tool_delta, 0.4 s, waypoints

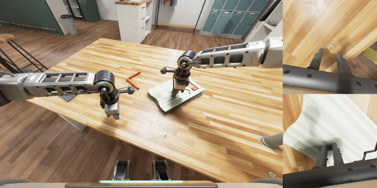R 184 419 356, 0 100 0, 18 0 98, 16. L -120 425 232, -1 100 0, 17 0 -99, 37. Base. Head 0 50. Camera 472, 0 77 64, 100 0 0

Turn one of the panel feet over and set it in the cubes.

R500500502500500499515 L500500501500500500488 B500500500 E500500
